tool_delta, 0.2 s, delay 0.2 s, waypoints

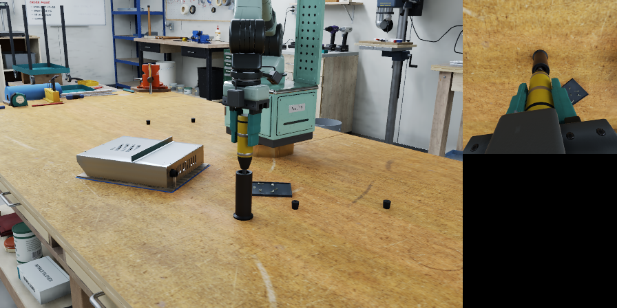R 34 263 997, 0 100 0, -77 0 64, 36. Camera 1217, 0 29 96, 100 -1 0

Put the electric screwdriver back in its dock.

R500500504500500500490
